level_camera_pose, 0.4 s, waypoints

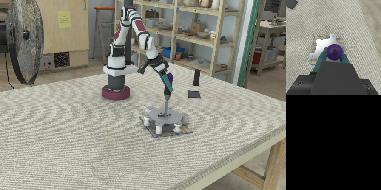R 147 446 1221, 48 86 17, 33 0 -94, 34. Camera 1419, 2 37 93, 100 -6 0
R537612555548586517533500406034

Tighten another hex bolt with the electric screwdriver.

R537611555548586516533500406020
